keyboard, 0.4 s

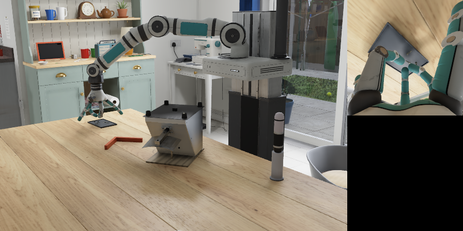R -405 534 2109, 1 100 0, -47 1 88, 15, tips 0 -16 132, 112 -36 130, 9 12 132, -9 13 133, -113 -37 129. Base. Camera 571, -1 24 97, 100 2 0

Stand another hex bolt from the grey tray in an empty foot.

> a3 f5 q1
